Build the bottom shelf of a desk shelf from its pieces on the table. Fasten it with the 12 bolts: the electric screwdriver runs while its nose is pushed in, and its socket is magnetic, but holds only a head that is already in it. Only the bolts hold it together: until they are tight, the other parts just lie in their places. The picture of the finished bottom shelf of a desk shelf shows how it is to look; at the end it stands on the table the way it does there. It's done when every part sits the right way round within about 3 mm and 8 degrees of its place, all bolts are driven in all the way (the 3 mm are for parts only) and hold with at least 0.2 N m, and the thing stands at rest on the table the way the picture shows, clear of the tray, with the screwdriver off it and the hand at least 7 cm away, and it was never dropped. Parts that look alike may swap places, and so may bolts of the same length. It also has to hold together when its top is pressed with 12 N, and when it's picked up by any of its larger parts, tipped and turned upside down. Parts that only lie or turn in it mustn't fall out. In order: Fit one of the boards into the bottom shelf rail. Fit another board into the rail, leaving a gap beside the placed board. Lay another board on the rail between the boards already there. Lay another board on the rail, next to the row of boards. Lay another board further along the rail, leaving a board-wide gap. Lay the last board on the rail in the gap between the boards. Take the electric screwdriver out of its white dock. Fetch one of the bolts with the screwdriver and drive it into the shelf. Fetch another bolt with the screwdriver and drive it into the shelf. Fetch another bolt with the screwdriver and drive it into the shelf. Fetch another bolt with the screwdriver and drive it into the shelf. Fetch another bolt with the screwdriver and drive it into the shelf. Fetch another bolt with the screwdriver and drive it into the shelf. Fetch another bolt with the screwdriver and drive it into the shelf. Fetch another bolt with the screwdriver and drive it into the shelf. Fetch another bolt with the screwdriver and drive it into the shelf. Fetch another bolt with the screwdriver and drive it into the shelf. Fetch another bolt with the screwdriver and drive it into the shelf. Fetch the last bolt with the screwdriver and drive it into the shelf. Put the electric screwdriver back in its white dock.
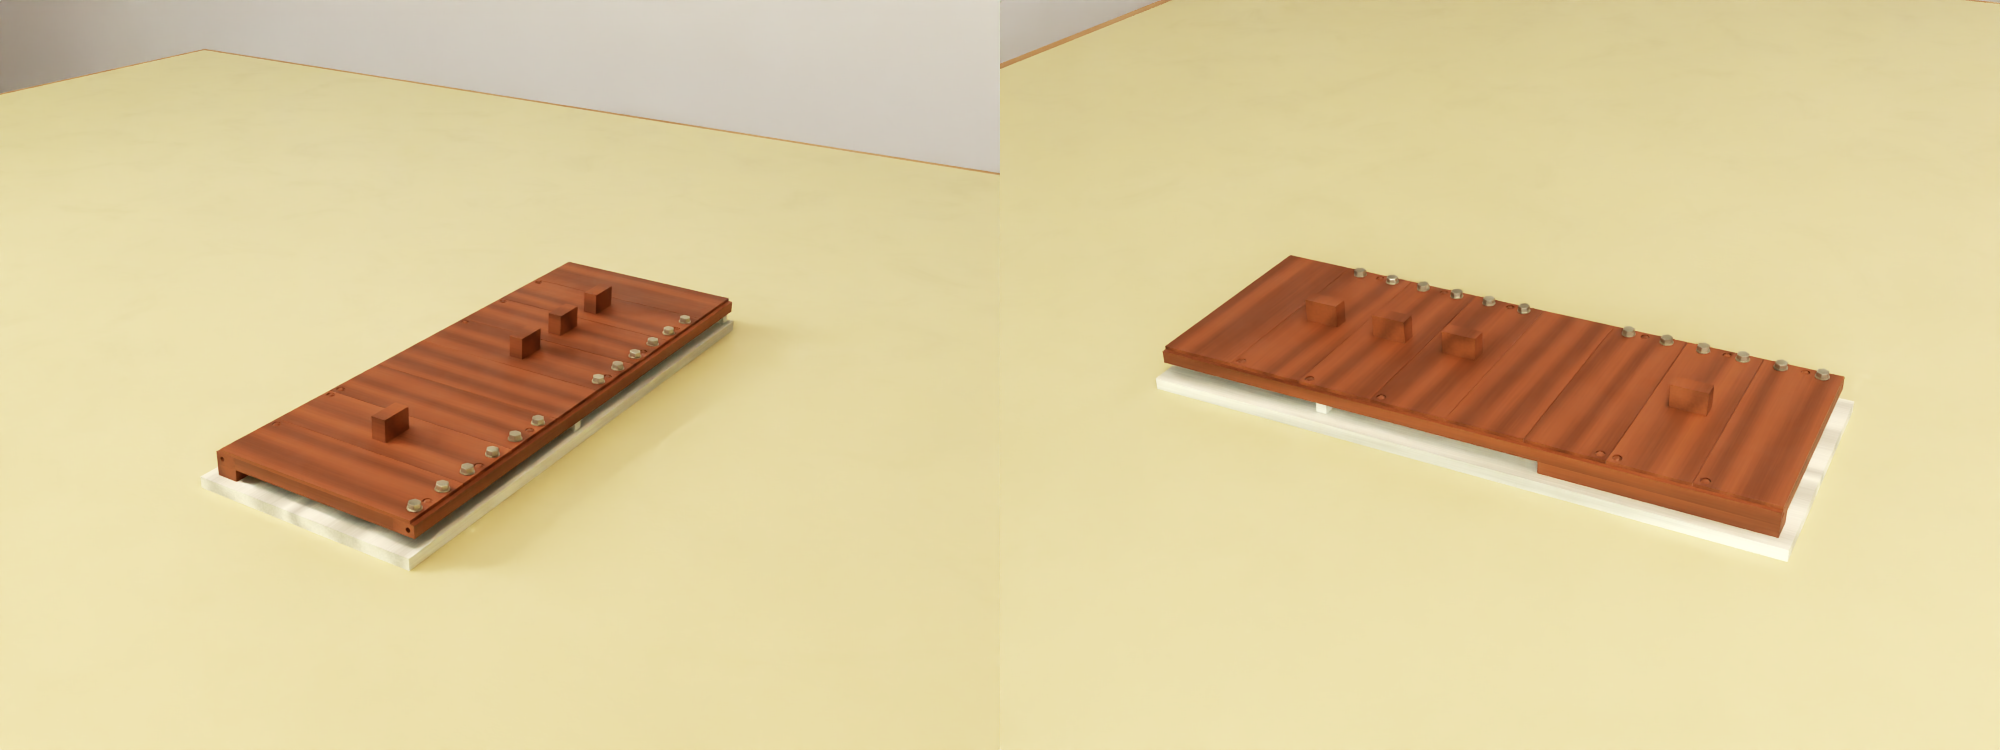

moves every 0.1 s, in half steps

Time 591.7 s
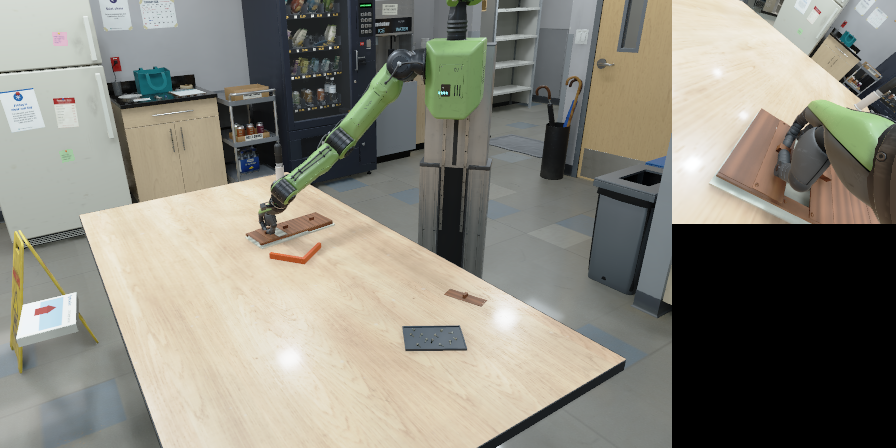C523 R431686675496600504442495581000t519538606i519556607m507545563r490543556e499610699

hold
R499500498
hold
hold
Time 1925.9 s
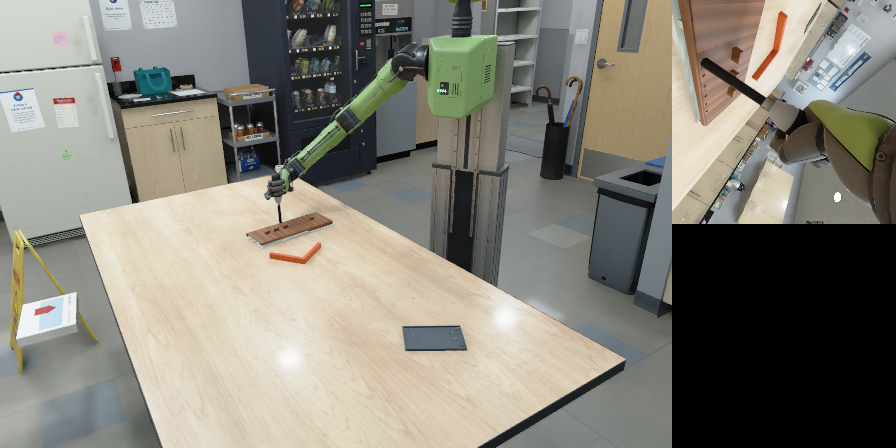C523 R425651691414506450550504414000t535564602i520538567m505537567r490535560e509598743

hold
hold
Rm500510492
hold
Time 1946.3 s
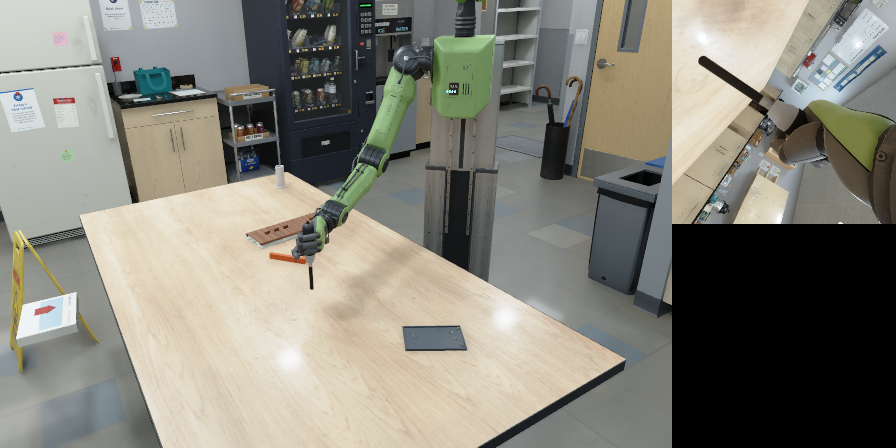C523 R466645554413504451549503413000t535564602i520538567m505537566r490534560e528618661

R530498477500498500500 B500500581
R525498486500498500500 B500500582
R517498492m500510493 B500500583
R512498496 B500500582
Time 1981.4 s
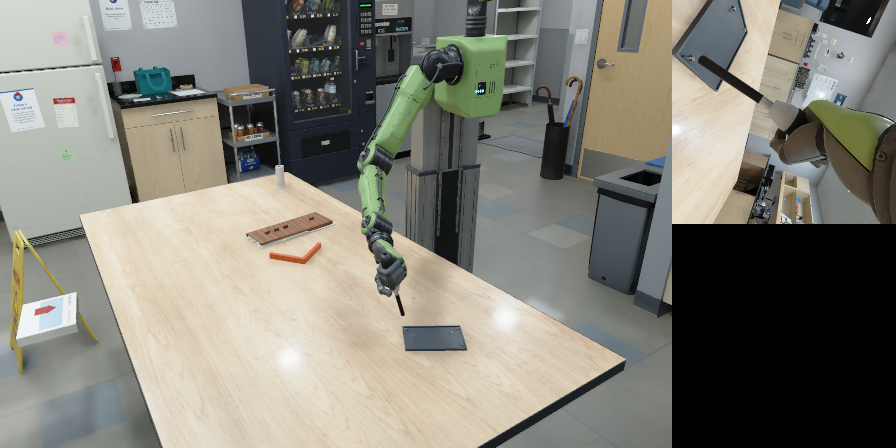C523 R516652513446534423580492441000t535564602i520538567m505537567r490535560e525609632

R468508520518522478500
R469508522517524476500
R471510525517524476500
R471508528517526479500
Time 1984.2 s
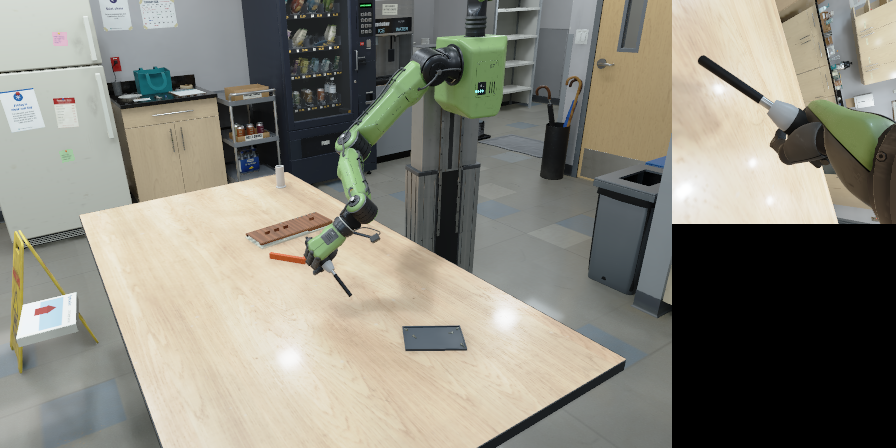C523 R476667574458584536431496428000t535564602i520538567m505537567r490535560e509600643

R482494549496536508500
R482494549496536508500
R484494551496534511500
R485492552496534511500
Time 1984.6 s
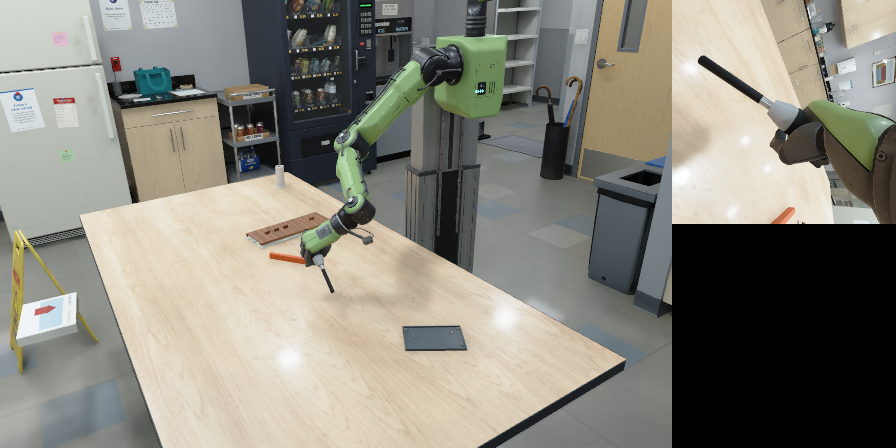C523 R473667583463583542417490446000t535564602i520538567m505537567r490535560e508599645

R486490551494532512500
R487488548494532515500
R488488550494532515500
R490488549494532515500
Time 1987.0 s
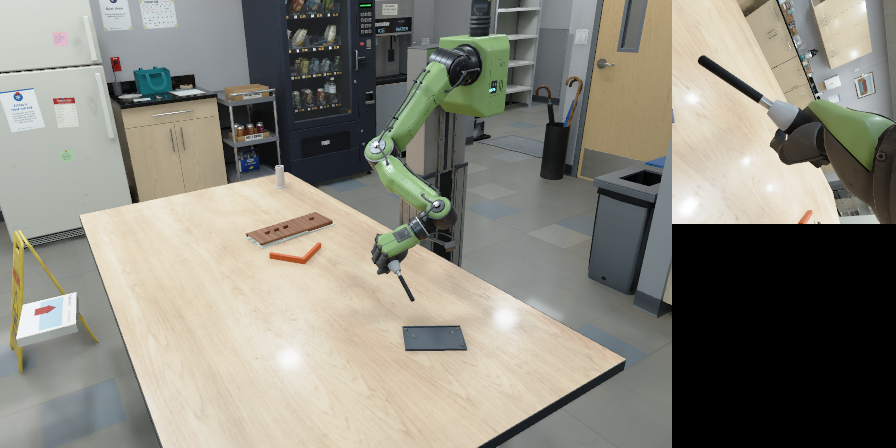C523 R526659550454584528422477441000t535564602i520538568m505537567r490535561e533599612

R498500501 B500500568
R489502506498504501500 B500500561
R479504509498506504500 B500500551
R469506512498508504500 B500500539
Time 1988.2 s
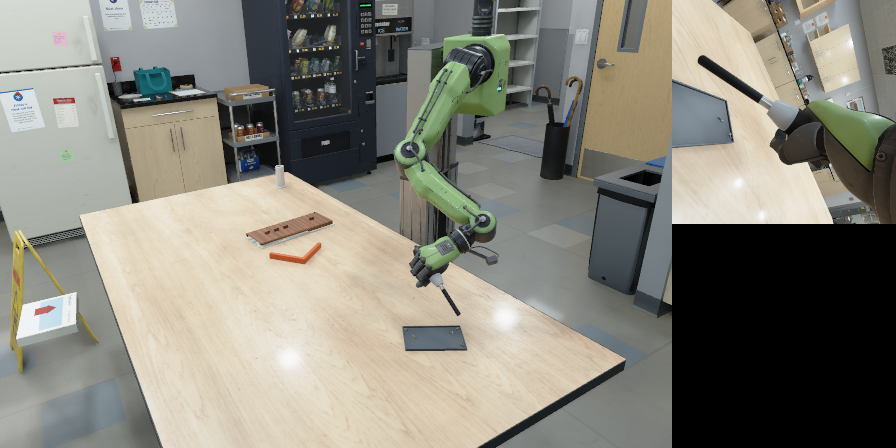C523 R544663540443579521431469434000t535564602i520538567m505537567r490535560e549598600

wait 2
Ri501507491r500509492
R501498502
Rm501510492
hold
R502502499
R502512499m500510493e502514499
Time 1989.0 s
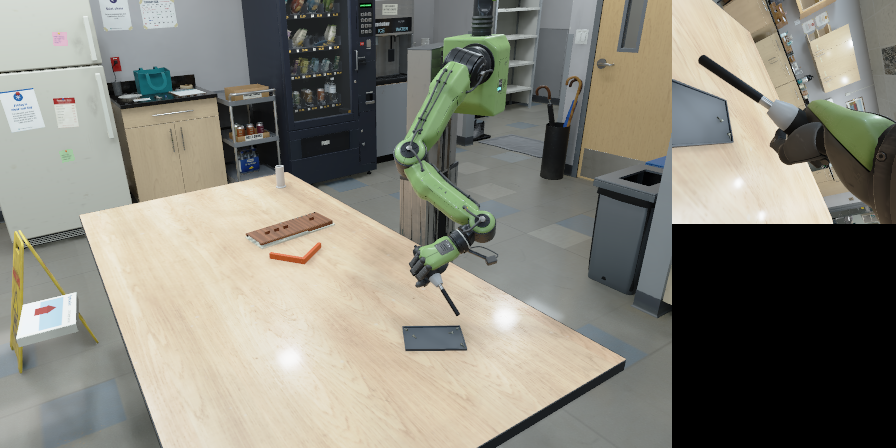C523 R543663540443579521431469434000t535564602i520538567m506537566r491535560e549598600

R503530500r499510493e500532500
R503546500e500550500
R503552500e499558498
R502550499m499510493e499558498
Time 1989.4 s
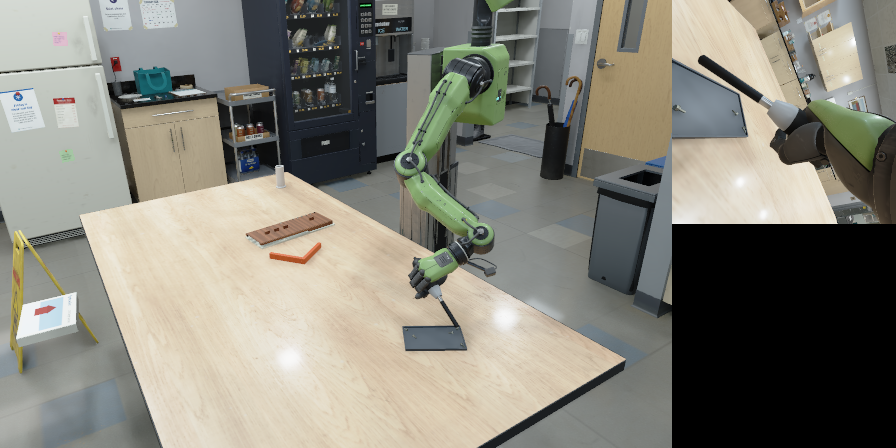C523 R543673540444580522431469434000t535564602i520538567m506537567r491535560e549606600

R503542500e499550498
R504526499e499536498
hold
R502500499
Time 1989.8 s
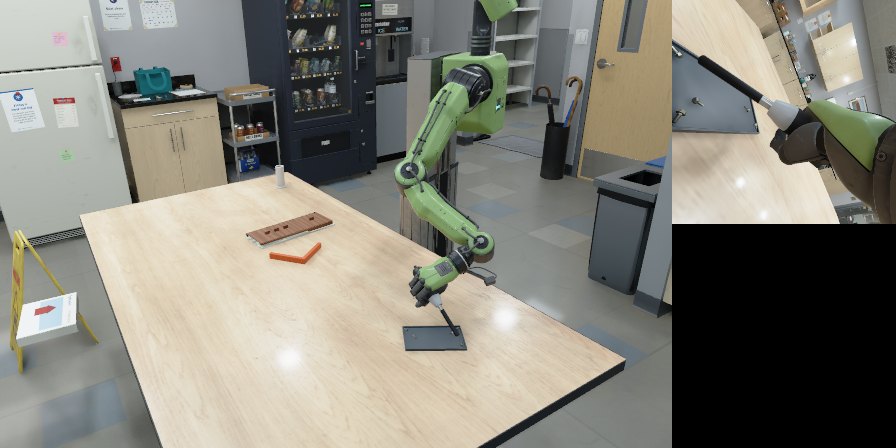C523 R544677540443579522431469434000t535564602i520538567m505537567r491535561e549613600

hold
R501500502
hold
hold
hold
hold
Rm500509492
hold
hold
hold
Rr498509493
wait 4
Rm500510493r500509492
hold
hold
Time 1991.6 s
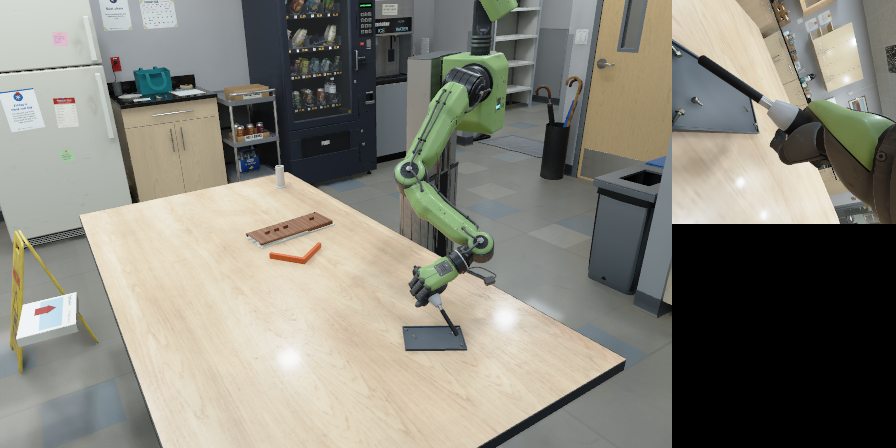C523 R543677540443580522431469434000t535564602i520538567m505537567r490535560e549613600

hold
hold
hold
hold
hold
hold
hold
hold
Ri501506490
hold
Rr499510493
hold
hold
hold
hold
hold
hold
hold
hold
hold
Ri501507491
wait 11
Ri500507491
Rr499509492
hold
hold
hold
hold
hold
hold
hold
hold
hold
Ri501506491
hold
hold
hold
hold
hold
Rr500510493
Rm500509492
hold
hold
hold
R507502502500504500500
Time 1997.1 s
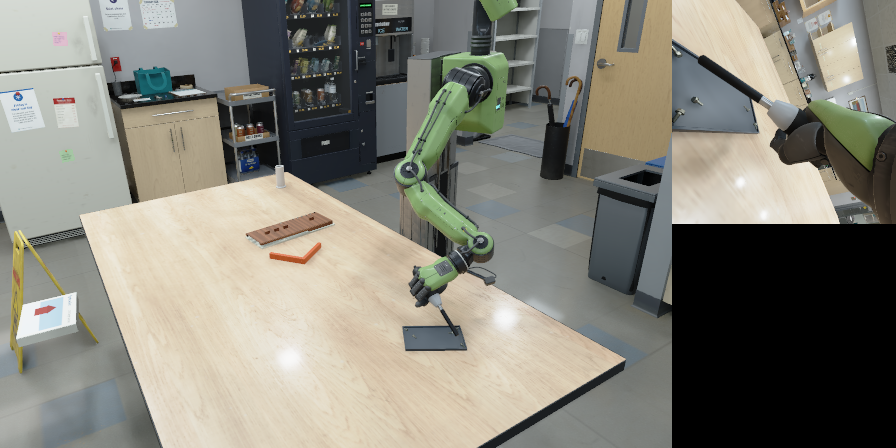C523 R543677540443580522431469434000t535564602i520538567m506537566r491535561e549613600

R512506503500508497500
R514510502502508496500
R510510500
R506510501500502497500
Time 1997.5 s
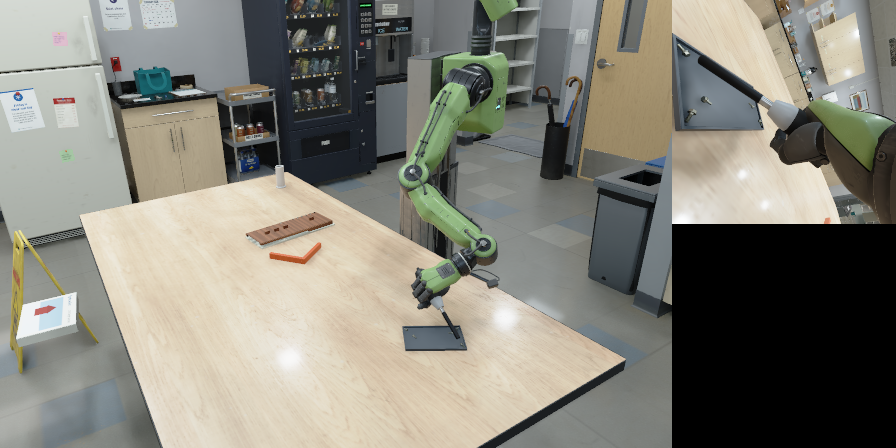C523 R545679541446580525428471437000t535564602i520538567m506537566r491535561e552615600

R506510501500502497500m500510493r499509492
R507508499500502497500
R506506498
R505504496500500497500
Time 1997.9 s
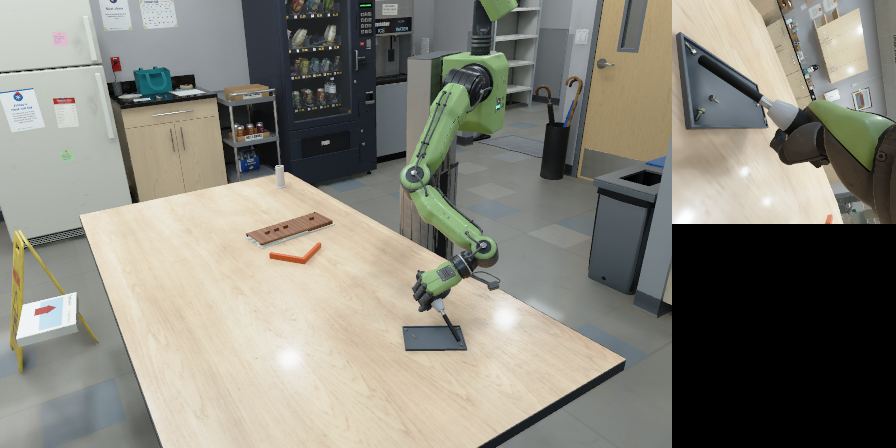C523 R546681541448581527427473438000t535564602i520538567m506537567r491535560e553616600

R503504498
R503502498
R503502498499502498500
R503500498
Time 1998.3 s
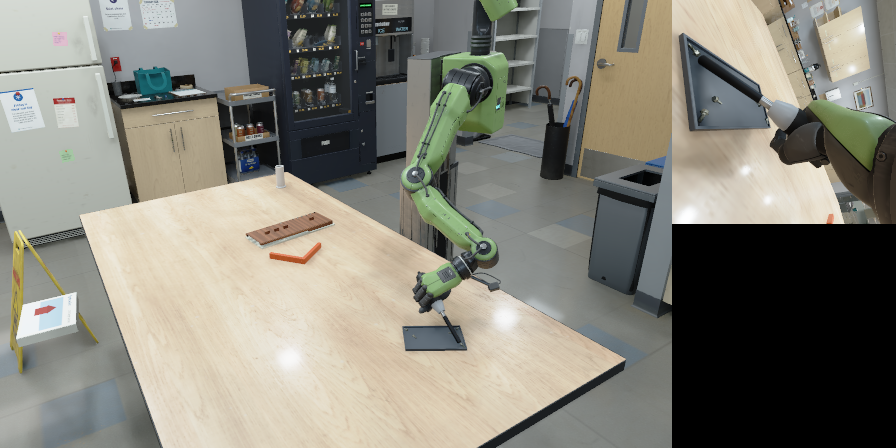C523 R546682540448581527426473438000t535564602i520538567m506537567r491535560e554616599

hold
hold
Ri501506490
Rr499509493
hold
hold
hold
hold
hold
R502498499500500500500
hold
hold
R503500500
hold
Ri501507491
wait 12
Ri500507491
hold
hold
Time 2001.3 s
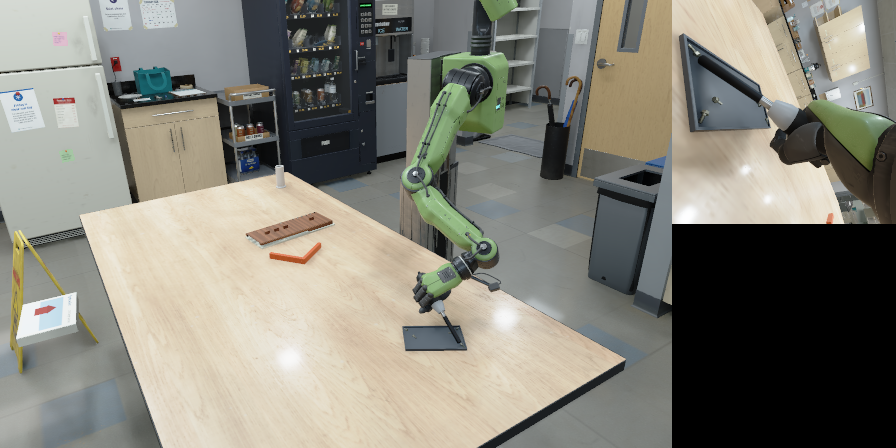C523 R547682540448581527426474438000t535564602i520538567m505537567r490535560e555616599

hold
hold
hold
hold
hold
hold
hold
Ri501506491
hold
hold
Rm499510492
hold
hold
hold
hold
hold
Rm500510493
hold
hold
hold
hold
hold
Rm501510492
hold
Rr499510493
hold
hold
hold
hold
Rm499510493
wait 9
Rm500510492
hold
Rr499509492
hold
hold
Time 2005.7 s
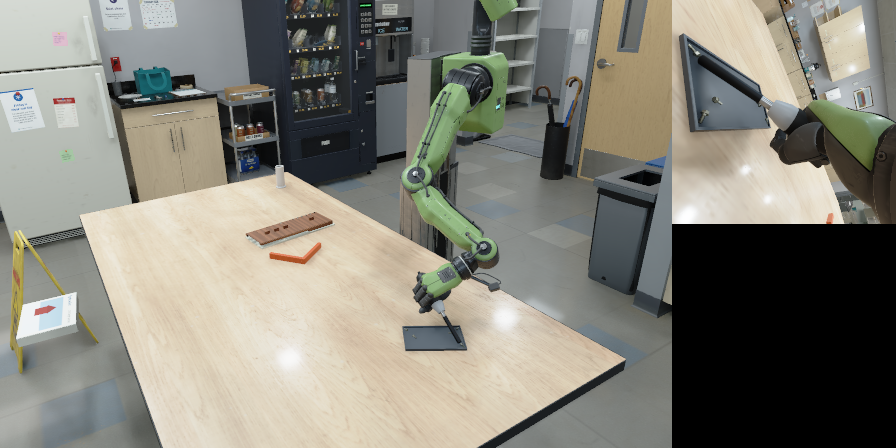C523 R547682540448581527426474438000t535564602i520538567m505537567r490535560e555616599

hold
R502496499
R502490499498498501500m501510493
R502484499497496502500
R500480500498498504500
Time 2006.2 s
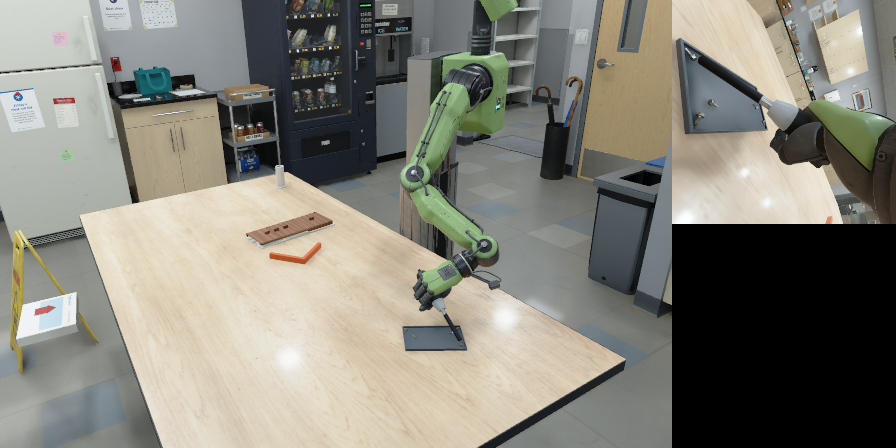C523 R546680540447581526427472437000t535564602i520538567m506537567r490535560e553615599

R500482500498498504500
hold
Rm500510492
hold
hold
Rm499510493
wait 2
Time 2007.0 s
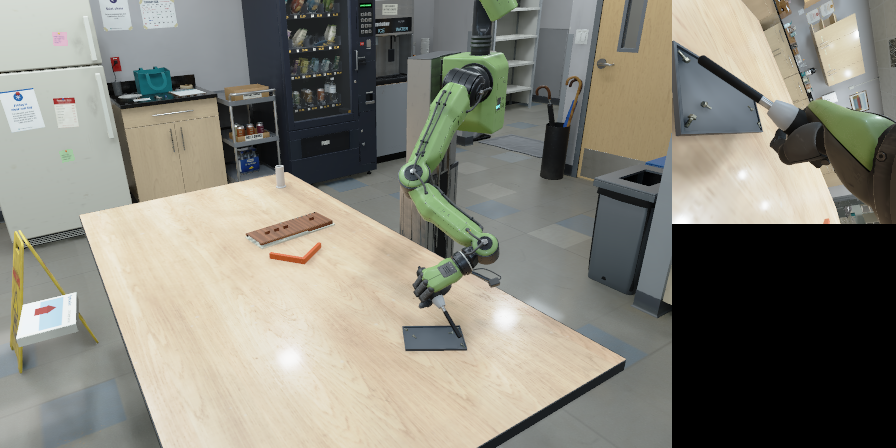C523 R546678540446580525428471437000t535564602i520538567m505537567r490535560e552614599

R502492499
R502476499e502482499
R503458500e502462499
R501446502r500510493e501448502
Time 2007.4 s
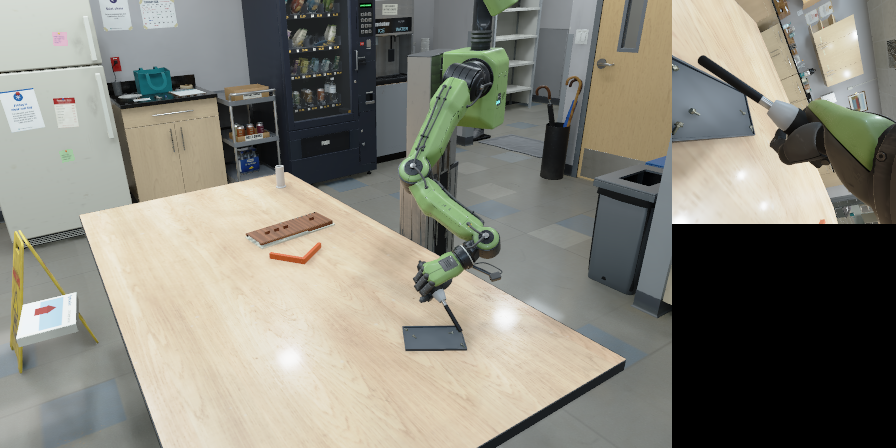C523 R546672540445580525428471437000t535564602i520538567m505537567r490535560e552610599

R501446502e501446502
R500452500e503450500
R502464499e503462500
R503480500
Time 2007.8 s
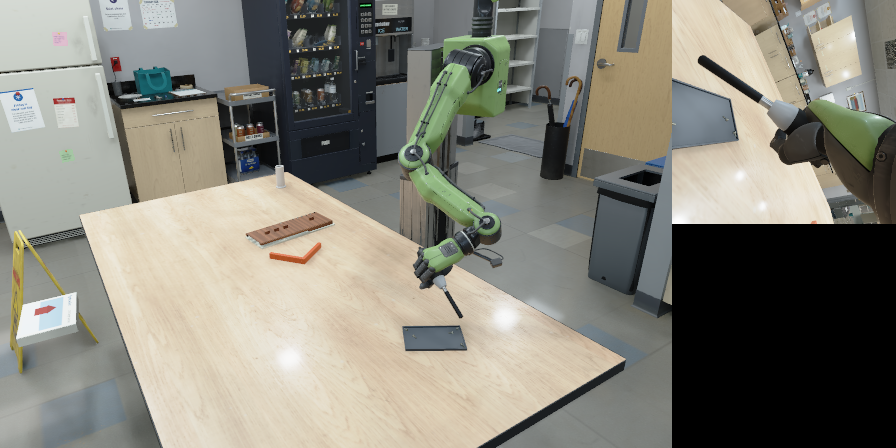C523 R546663540445580525428471437000t535564602i520538567m505537567r491535561e552600599

hold
hold
Rm500510492
hold
Rr499509493
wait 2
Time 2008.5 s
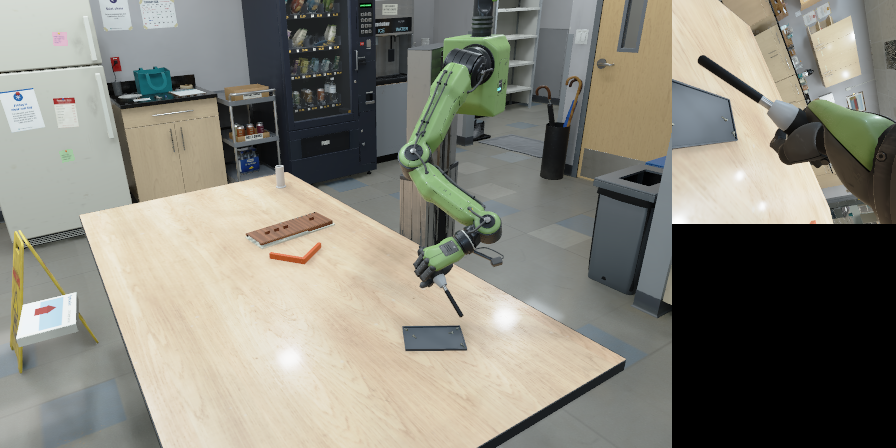C523 R546663540445580525428470437000t535564602i520538567m505537567r491535561e552600599

R500500500 B500500497
R491502502500502500500 B500500486
R472506509498506504500 B500500468
R452512517498510507500 B500500455
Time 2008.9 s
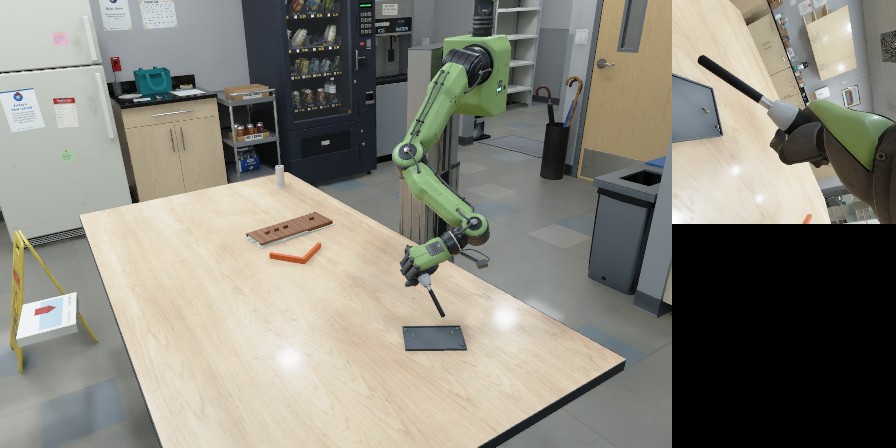C523 R534664545445578529424468444000t535564602i520538567m505537567r491535561e548600601

R452514520498510507500m501510492 B500500455
R479506512498506501500 B500500469
R519494492499498496500
R550484476499490493500
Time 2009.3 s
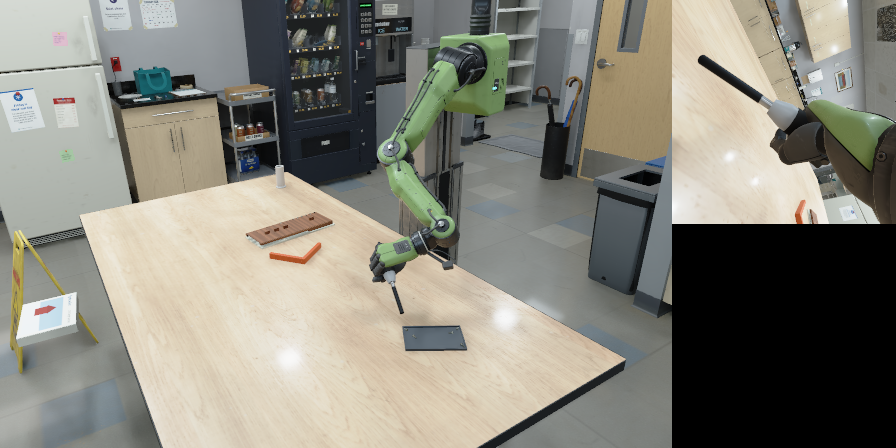C523 R520664552449579534419468451000t535564602i520538567m506537567r491535561e539599608

R553486477499488493500
R533490484499492496500m500510493r499509492
R512496493
Rm499510493
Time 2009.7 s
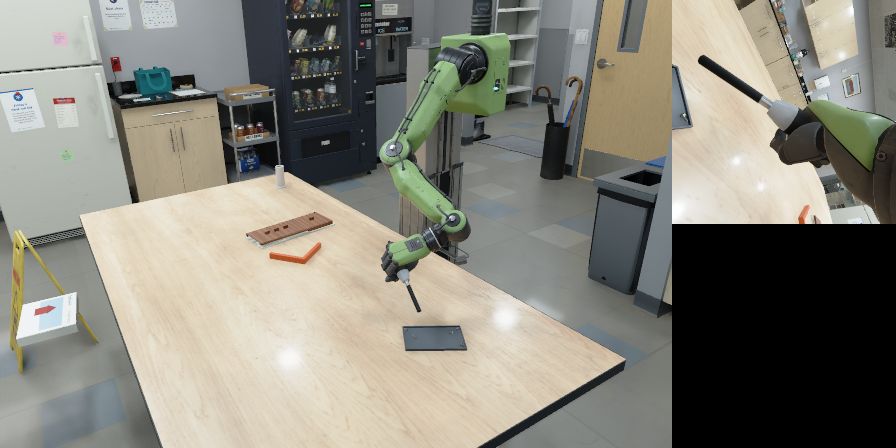C523 R526663549449580532420471447000t535564602i520538567m506537567r490535560e540599607

hold
R504500499
hold
hold
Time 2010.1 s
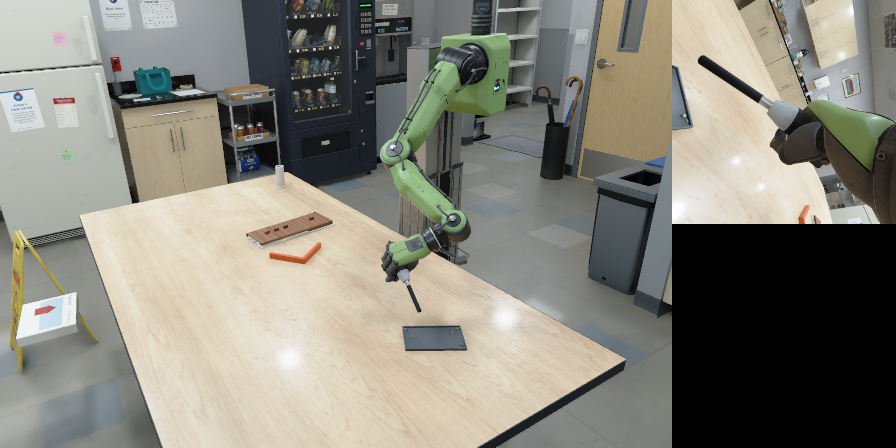C523 R527663549449580532420471447000t535564602i520538567m505537567r490535560e541599607

R500498500
R501498502500500500500
hold
R503498500499500498500
R510506497499500496500
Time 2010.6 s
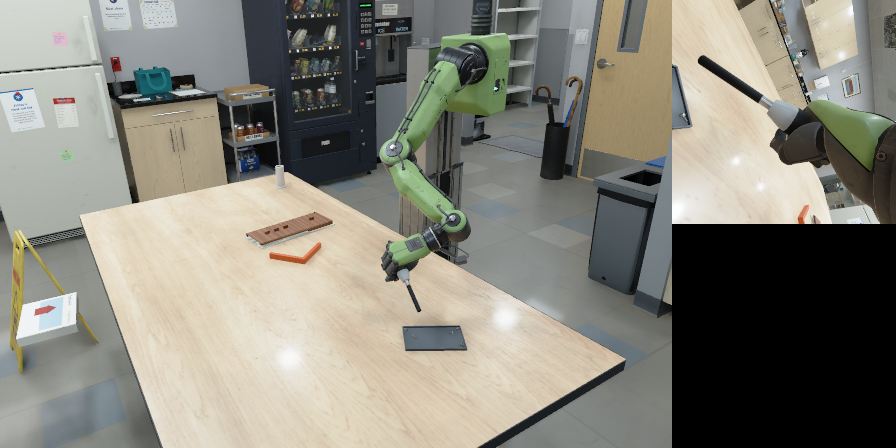C523 R527663549449580532420471447000t535564602i520538567m505537567r490535560e540599607

R524518492503502490500
R543530487505504484500r499510493
R556540484507504479500
R566544484508504478500
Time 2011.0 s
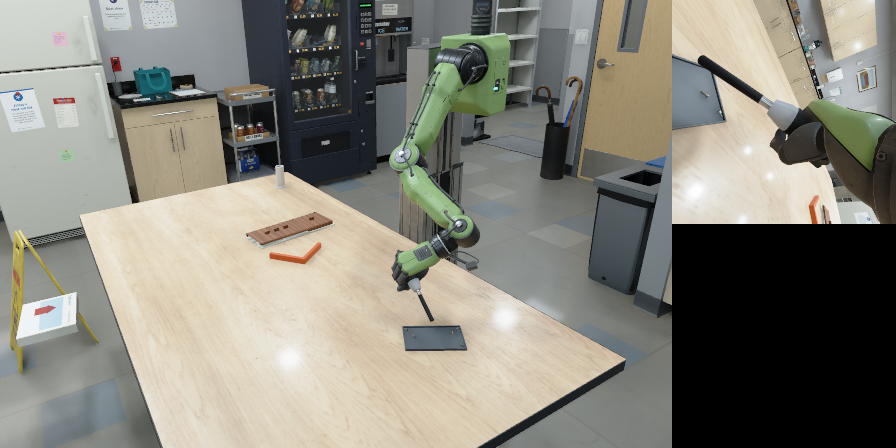C523 R536670547459584537416482448000t535564602i520538567m505537567r490535561e548603605

R569542484508502478500
R562536485507500479500
R551528488505500484500
R534518494503500490500
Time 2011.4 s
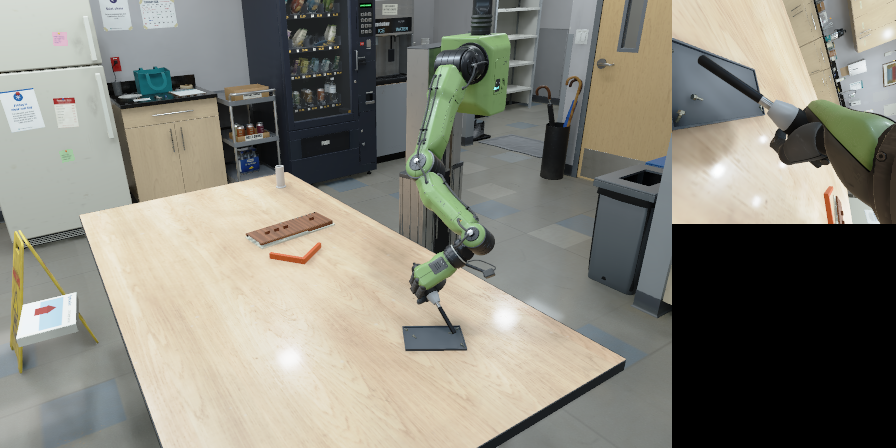C523 R548677544470586542415496448000t535564602i520538567m505537567r490535561e559607601

R515506496501500494500
Rm500509492
hold
hold
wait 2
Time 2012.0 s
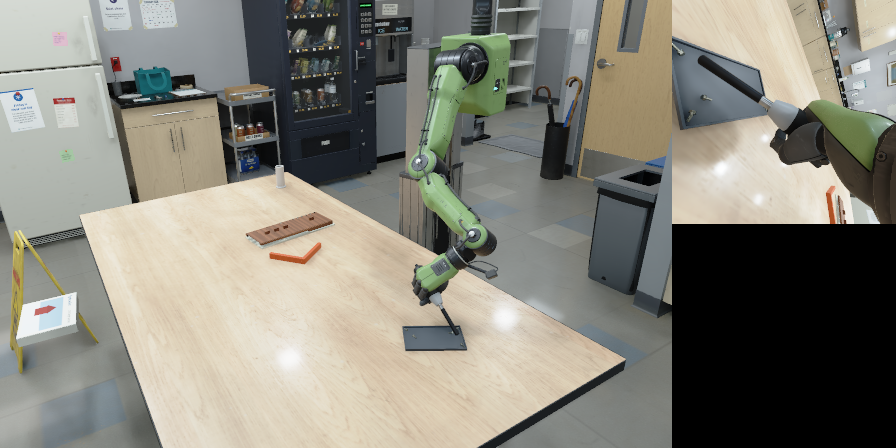C523 R549678544471586543415497448000t535564602i520538567m505537566r490535560e561607601

hold
hold
hold
hold
Rr499509492
Rm501510493
hold
hold
hold
hold
Rm500510492
hold
hold
Rm499510493
hold
hold
hold
hold
hold
Rr500510493
hold
hold
hold
hold
hold
Rr499509493
hold
hold
hold
hold
Rm500510492
Ri501506490
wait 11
Rm501510493r499509492
hold
hold
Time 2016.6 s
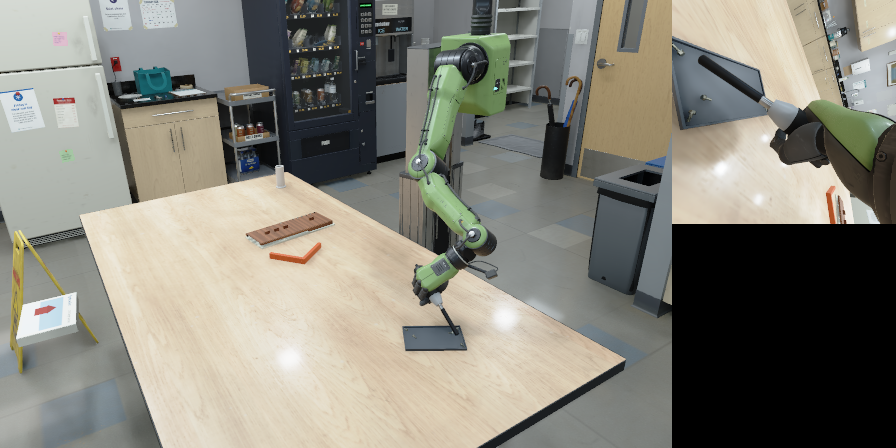C523 R549678544471586543415497448000t535564602i520538567m506537566r490535560e561607601

hold
hold
Rm499510492
hold
Ri500507491
Rm500510493r499510493
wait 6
Ri501506491
hold
R503502500
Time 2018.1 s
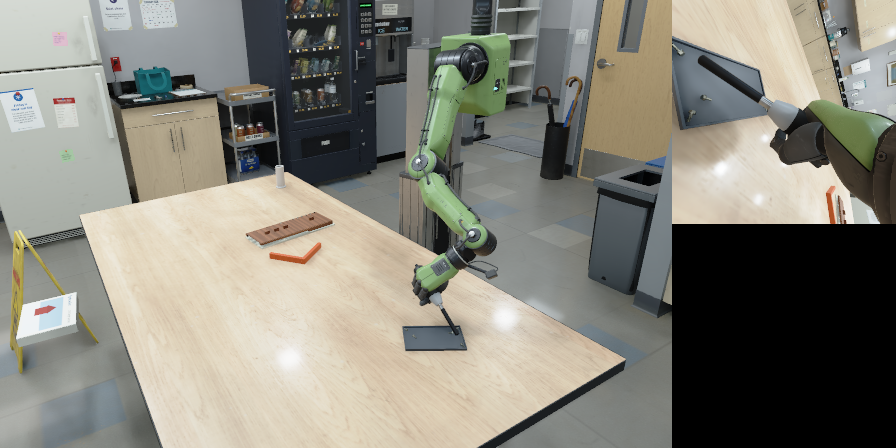C523 R549678544471586543415497448000t535564602i520538567m505537567r490535561e561607601

R504506499499502498500
R506510501500502497500
R504510499500502497500
R504510499500502497500
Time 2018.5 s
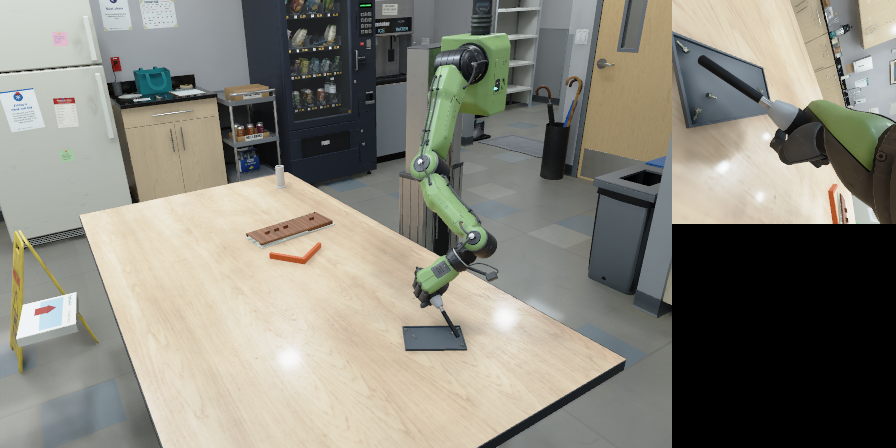C523 R550680544473586543414498449000t535564602i520538567m505537567r490535561e562607600

R504508499500502497500
R504508499500502497500
R503506498
R503504498499502498500
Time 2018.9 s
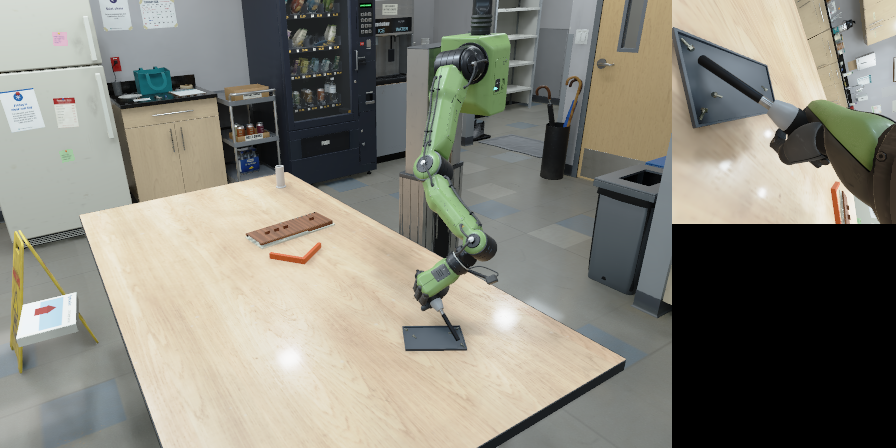C523 R550681544474586544413500450000t535564602i520538567m505537567r490535561e564607599

R503504498
R503502498499500498500
R505500496500500497500
hold
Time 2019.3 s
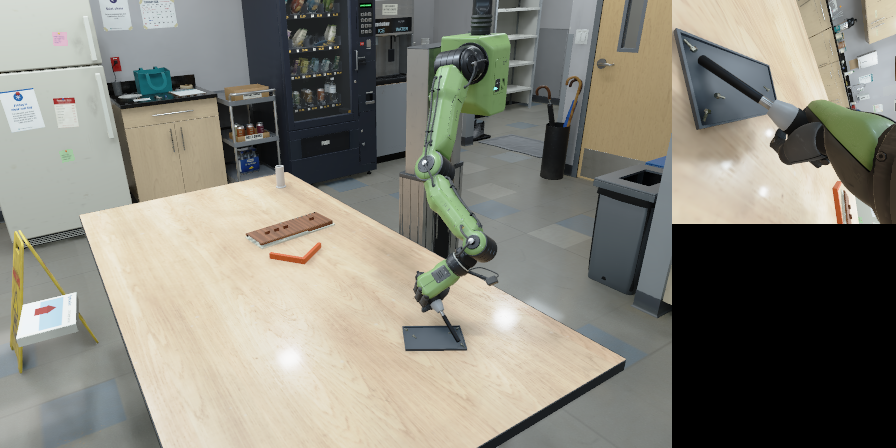C523 R551682544476586545413501451000t535564602i520538567m505537567r490535561e566607599

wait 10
Rr499509492
hold
hold
hold
hold
hold
hold
Rm500509492
hold
hold
hold
hold
hold
hold
hold
Rm500510493
Rr499510493
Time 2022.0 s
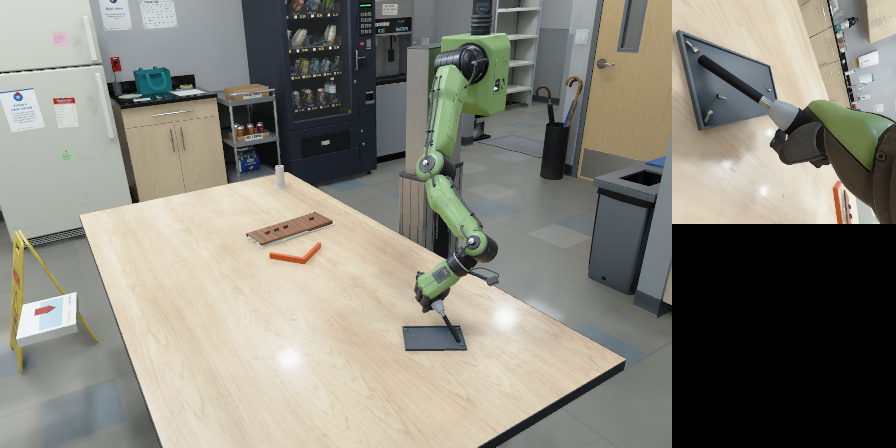C523 R551682543476586545413501451000t535564602i520538567m506537566r490535560e566607599

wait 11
Rr500509493
hold
hold
Rm499510492
hold
hold
hold
hold
Rr499509492
hold
Rm500510493
hold
hold
hold
hold
hold
Rm501510492
hold
hold
hold
hold
hold
Rm499510493
hold
hold
Rr499510493
R500496497
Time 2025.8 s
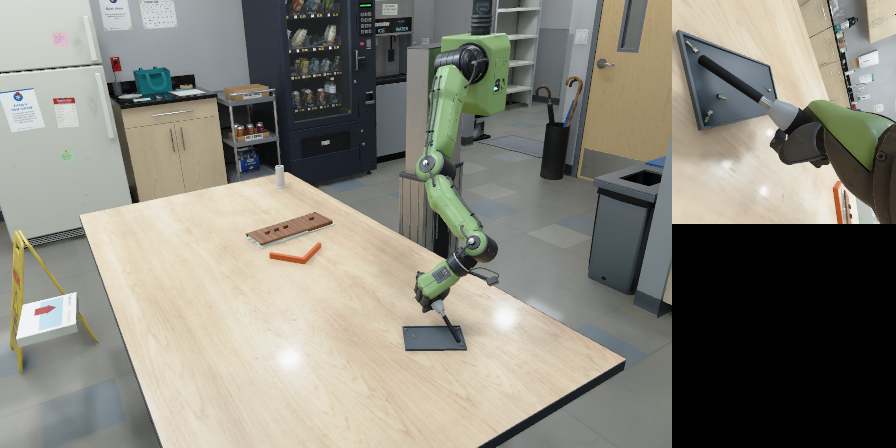C523 R551682543476586545413501451000t535564602i520538567m505537567r491535560e566607599

R504494495500502500500
R504494495
R504496495499502498500
R504498495
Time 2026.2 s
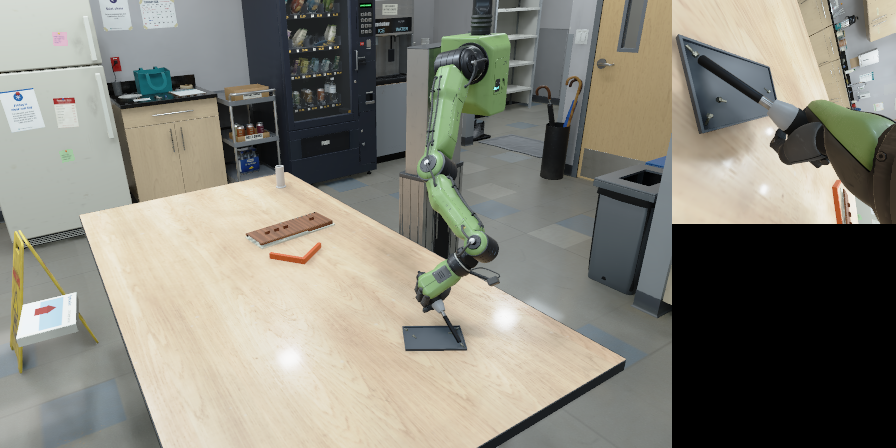C523 R551682543477586545412502452000t535564602i520538567m505537567r490535561e567607598

R504498495
R505498496500500497500
hold
R503498498
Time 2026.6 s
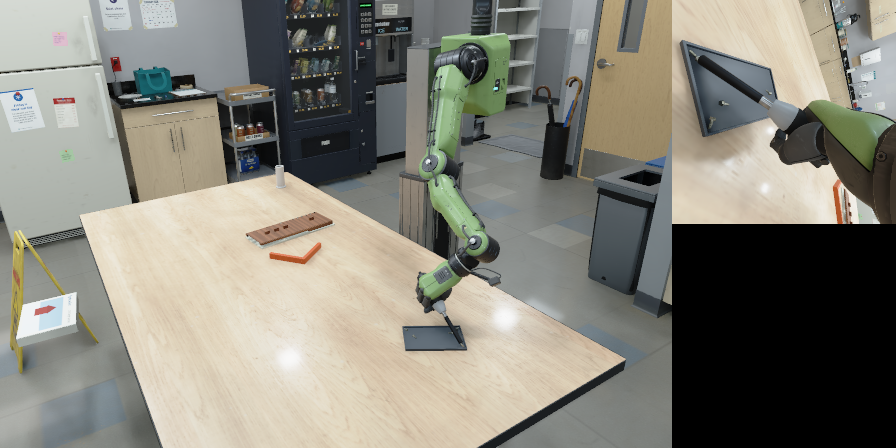C523 R552682542478586546412503452000t535564602i520538567m505537567r490535561e568606597

R502498496
R504498495499502498500m501510492
hold
R503500498500500497500
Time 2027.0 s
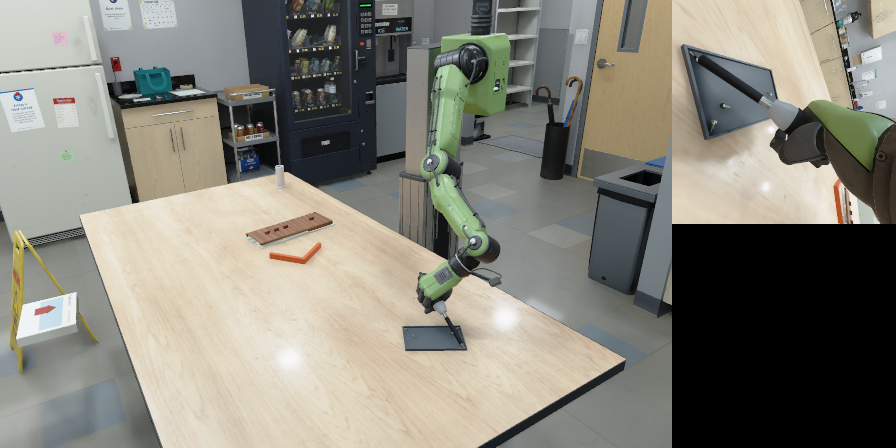C523 R552682541479586546412503453000t535564602i520538567m506537567r490535561e569606596

R503500498
R505498496
R505498496499502498500
Rm499510492
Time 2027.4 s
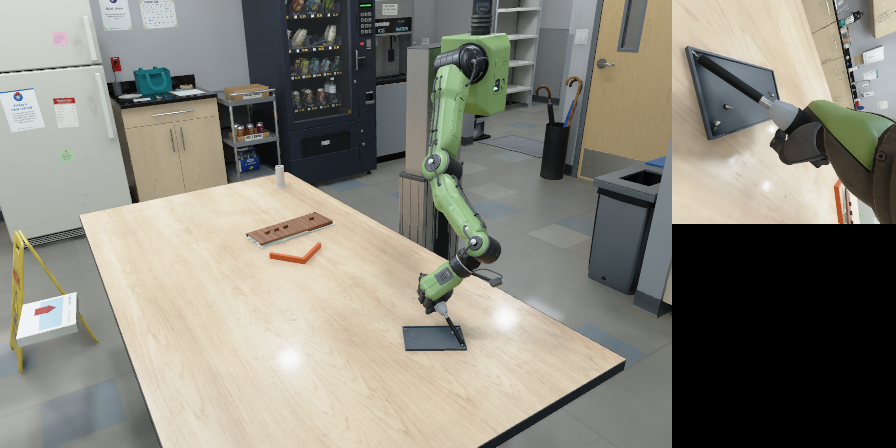C523 R553682541479586547412504453000t535564602i520538567m506537567r490535561e570605595

R502500499r499509492
hold
R500502500
R500502500
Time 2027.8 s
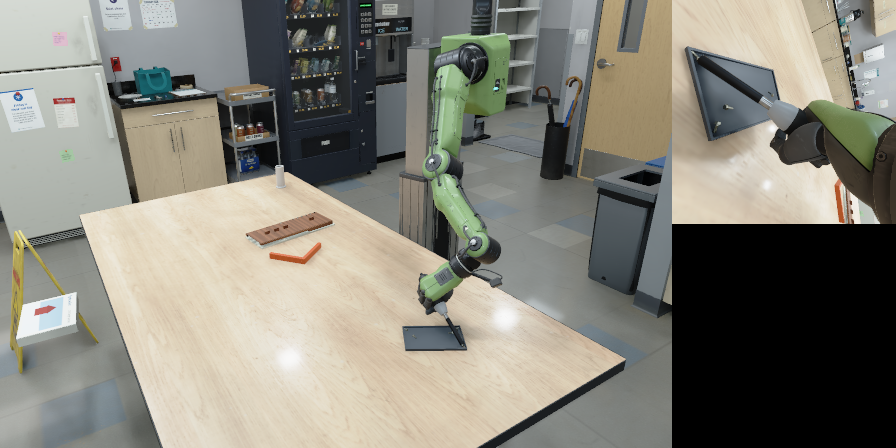C523 R553682541480586547412504454000t535564602i520538567m505537567r490535560e570605595

R500502500
hold
R502500499502500499500
hold
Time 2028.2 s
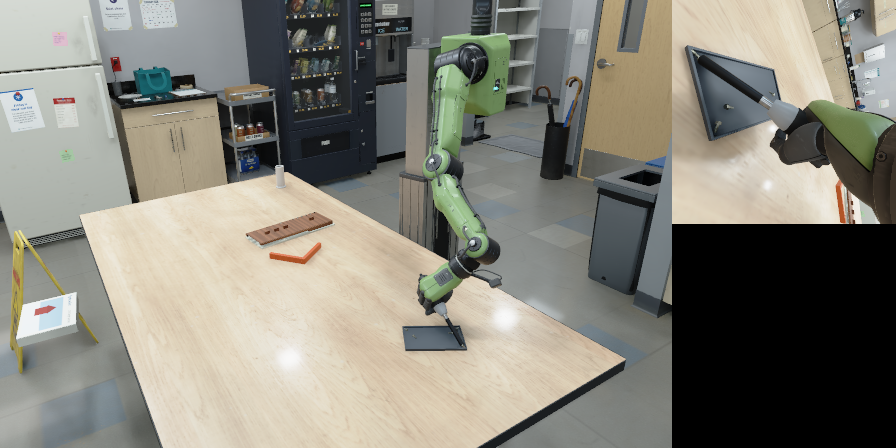C523 R553683541480586547412505454000t535564602i520538567m505537566r490535560e570605594

R502498499
R502498499
R502496499
R503496498
